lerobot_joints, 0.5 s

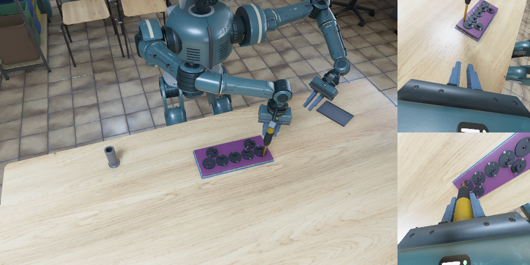R joints 99 -13 -100 56 -75 85 -87, 474 131 174, 0 0 -100, -42 -91 0, 30. L joints 38 100 -63 104 149 -55 84, 358 385 125, 25 -71 -66, -94 -34 0, 15. Torso joints 344. Base. Camera 1074 -352 1031, -61 20 -77, 31 95 1
{"right_j1.pos": 99.2, "right_j2.pos": -13.2, "right_j3.pos": -100.3, "right_j4.pos": 56.1, "right_j5.pos": -75.2, "right_j6.pos": 84.9, "right_j7.pos": -87.5, "right_grip.pos": 27, "left_j1.pos": 37.7, "left_j2.pos": 100.1, "left_j3.pos": -63.1, "left_j4.pos": 103.7, "left_j5.pos": 148.7, "left_j6.pos": -54.8, "left_j7.pos": 84.4, "left_grip.pos": 14, "t1.pos": 343.5, "forward.pos": 0.0, "left.pos": 0.0, "turn_left.pos": 0.0}

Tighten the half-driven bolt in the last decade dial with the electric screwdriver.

{"right_j1.pos": 101.3, "right_j2.pos": -12.5, "right_j3.pos": -99.0, "right_j4.pos": 58.4, "right_j5.pos": -74.2, "right_j6.pos": 86.4, "right_j7.pos": -85.7, "right_grip.pos": 0, "left_j1.pos": 37.7, "left_j2.pos": 100.3, "left_j3.pos": -63.1, "left_j4.pos": 103.9, "left_j5.pos": 148.6, "left_j6.pos": -54.7, "left_j7.pos": 84.4, "left_grip.pos": 14, "t1.pos": 343.3, "forward.pos": 0.1, "left.pos": 0.0, "turn_left.pos": 0.0}
